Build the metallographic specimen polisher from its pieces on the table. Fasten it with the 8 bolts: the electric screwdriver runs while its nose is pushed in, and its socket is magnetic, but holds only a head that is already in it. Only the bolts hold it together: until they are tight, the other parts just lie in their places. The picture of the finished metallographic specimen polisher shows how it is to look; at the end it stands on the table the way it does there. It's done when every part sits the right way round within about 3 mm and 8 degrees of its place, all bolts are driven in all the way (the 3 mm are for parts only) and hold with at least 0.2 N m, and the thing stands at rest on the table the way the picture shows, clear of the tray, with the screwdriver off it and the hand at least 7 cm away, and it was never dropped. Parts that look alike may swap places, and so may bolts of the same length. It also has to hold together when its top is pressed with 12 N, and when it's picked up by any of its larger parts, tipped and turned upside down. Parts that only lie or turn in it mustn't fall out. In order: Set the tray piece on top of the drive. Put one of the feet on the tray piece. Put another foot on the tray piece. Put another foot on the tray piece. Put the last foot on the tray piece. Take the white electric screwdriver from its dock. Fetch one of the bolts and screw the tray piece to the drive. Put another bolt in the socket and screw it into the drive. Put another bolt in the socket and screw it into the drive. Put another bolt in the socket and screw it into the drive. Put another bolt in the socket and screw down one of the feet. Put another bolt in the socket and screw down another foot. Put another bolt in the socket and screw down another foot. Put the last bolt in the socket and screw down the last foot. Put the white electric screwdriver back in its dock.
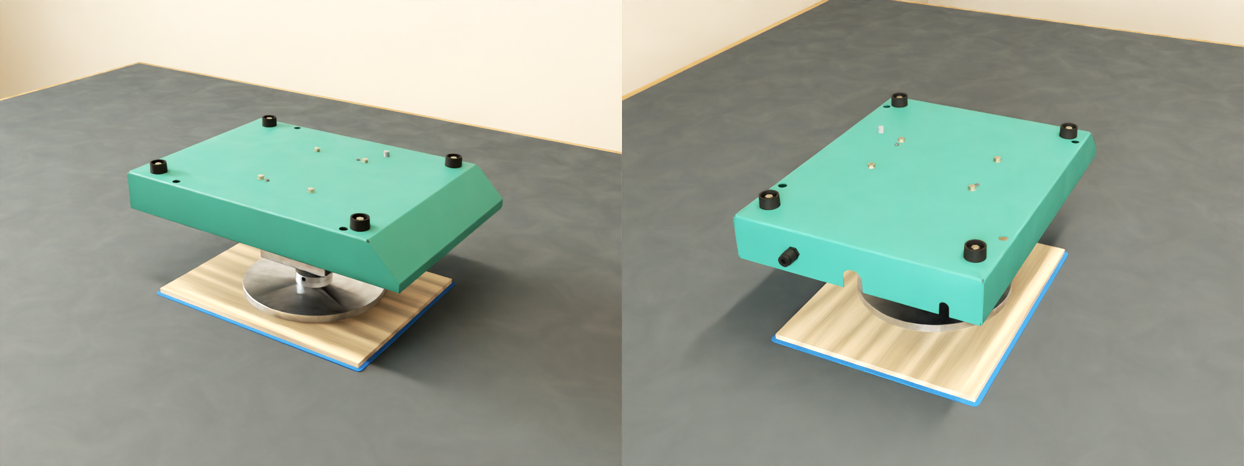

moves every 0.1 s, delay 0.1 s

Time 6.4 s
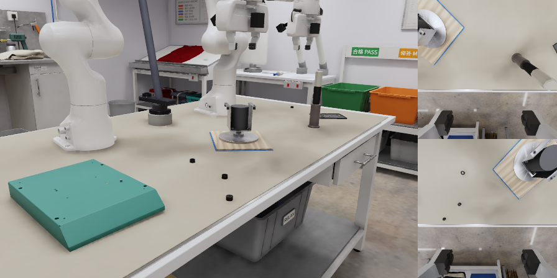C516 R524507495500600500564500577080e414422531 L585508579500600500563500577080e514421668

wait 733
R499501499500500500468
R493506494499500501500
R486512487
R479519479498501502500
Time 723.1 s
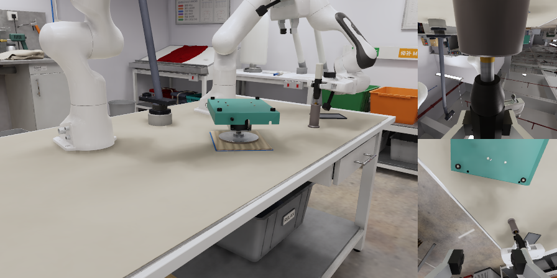C516 R565495550509600502472501596055e447435511 L608545602413500451549500413028e584456655

L500507500
L500504500
L500502499
hold
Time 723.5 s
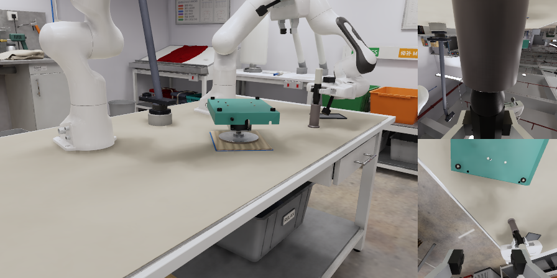C516 R565495550509600502472501596055e447435511 L608549602413500451549500413028e586458655

hold
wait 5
L500501500
L500502500
L500503500
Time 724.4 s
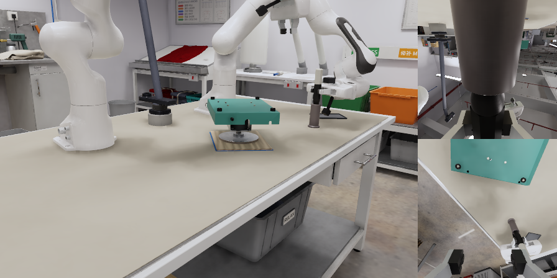C516 R565495550509600502472501596055e447435511 L608549601413500451549500413028e586458655

L500502500
L500502500
L499502500
L499503501
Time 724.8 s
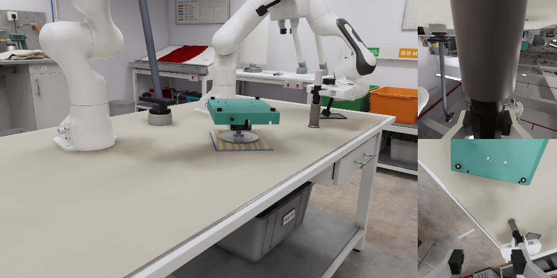C516 R565495550509600502472501596055e447435511 L608550601413500451549500413028e586459655

L500503501
L500503501
L500499501
hold
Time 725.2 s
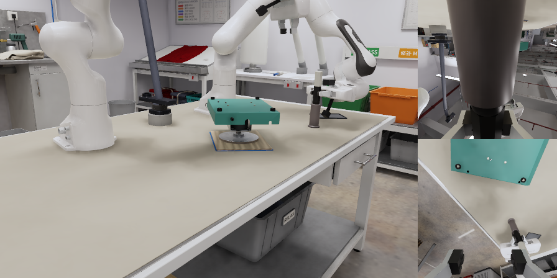C516 R565495550509600502472501596055e447435511 L608551601413500451549499413028e587459655

hold
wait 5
L500500501501500500527
hold
hold
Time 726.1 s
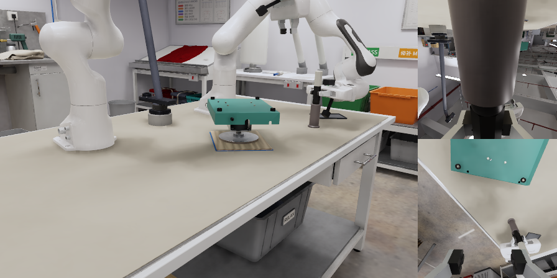C516 R565495550509600502472501596055e447435511 L608551601413500451549499413028e587459655

hold
hold
hold
L501500501
L509499506
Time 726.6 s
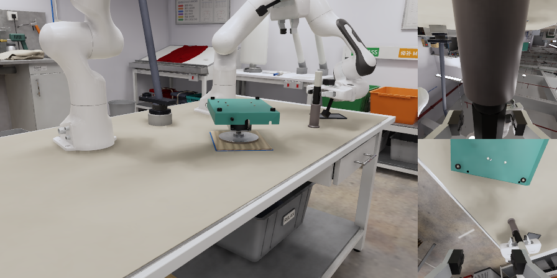C516 R565495550509600502472501596055e447435511 L608551601413500451549500413055e586459655

L519499511
L527498515
L529495516
L530487517
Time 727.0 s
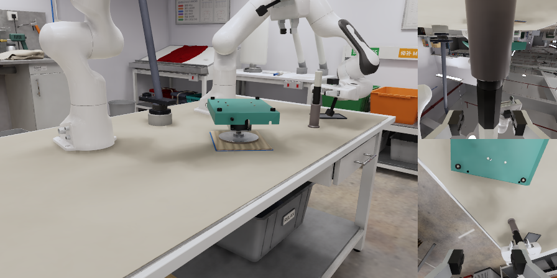C516 R565495550509600502472501596055e447435511 L613550605413500451549500413055e589462657

L527480515
L519480510
L511486506
L506492503
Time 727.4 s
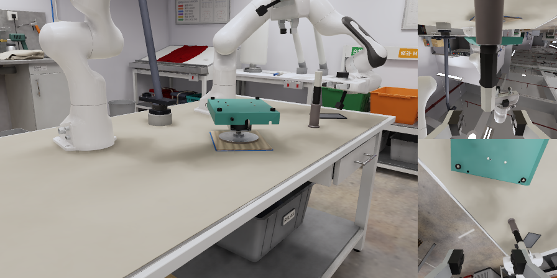C516 R565495550509600502472501596055e447435511 L625543612413501451549500413055e590465660

L504494501
hold
L501498500
hold
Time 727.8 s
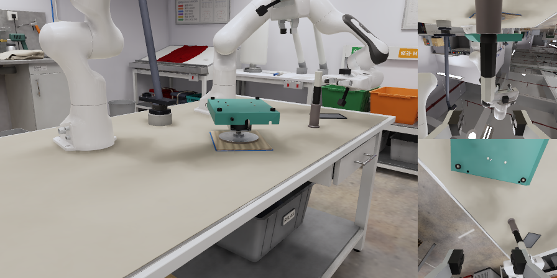C516 R565495550509600502472501596055e447435511 L627541612413500451549500413055e590465661

hold
hold
hold
hold
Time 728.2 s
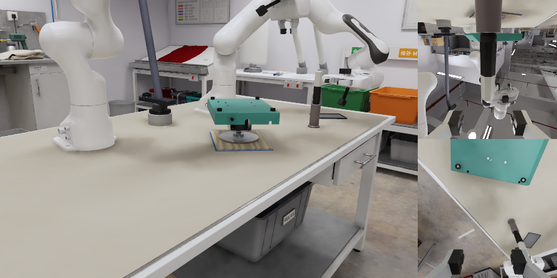C516 R565495550509600502472501596055e447435511 L627540612413500451549500413055e590465661

hold
hold
hold
hold
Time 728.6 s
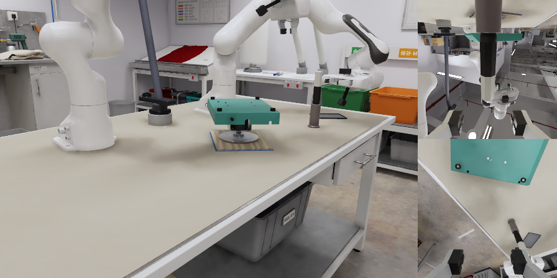C516 R565495550509600502472501596055e447435511 L627540612413500451549500413055e590465661

done
